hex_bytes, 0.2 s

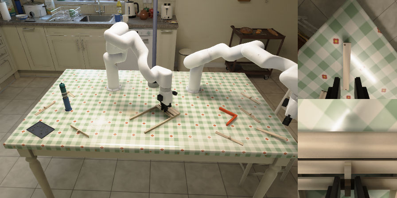R 112 846 1125, 0 100 0, 62 0 -78, 20. L 780 741 873, 0 100 1, -70 1 -71, 20. Camera 891, 0 57 82, 100 -1 0

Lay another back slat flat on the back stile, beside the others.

8008007F5800800800C6B800800800800800800C6B
